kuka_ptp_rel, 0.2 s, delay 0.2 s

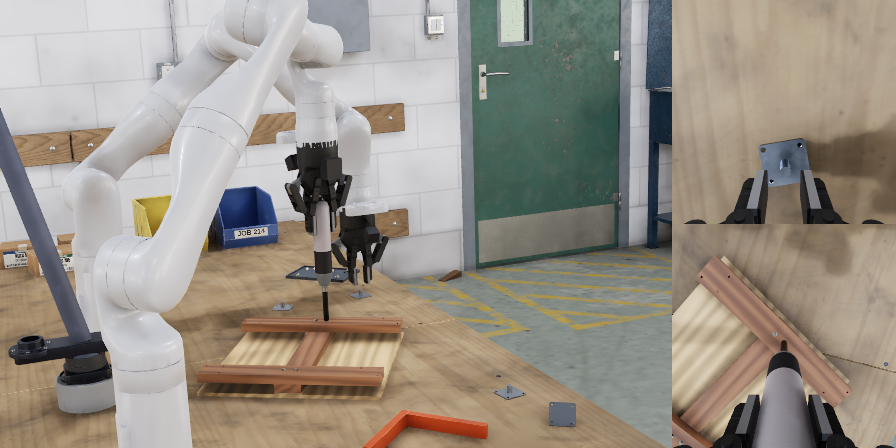R joints 37 43 -25 61 17 78 46, 444 109 228, 0 2 -100, 97 26 0, 32. L joints -14 49 -21 85 21 50 76, 601 343 52, 0 0 -100, -100 0 0, 22. Camera -75 -1509 584, 31 93 -21, 94 -33 -5

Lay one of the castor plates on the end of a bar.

R: PTP_REL {A1 -0.12, A2 0.10, A3 -0.42, A4 -0.49, A5 0.19, A6 0.60, A7 1.61}
R: GRIP(22.4)
